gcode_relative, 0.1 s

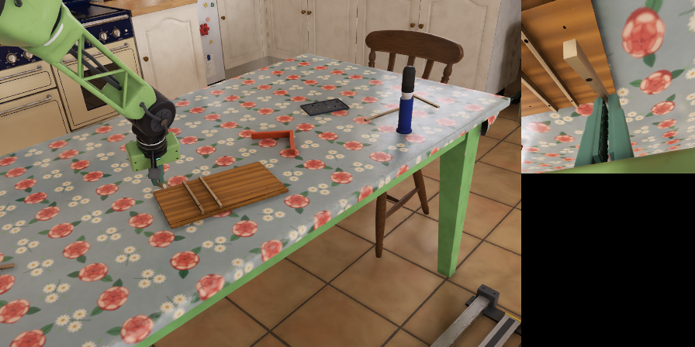R 1062 15 66, 27 24 -93, -69 72 -1, 4. Base. Camera 230 -563 633, 81 30 -50, 31 -95 -7

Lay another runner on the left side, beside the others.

G91 G1 X1.9 Y-3.3 Z-1.8 A2.2 B-2.2 C-0.4 S0.3
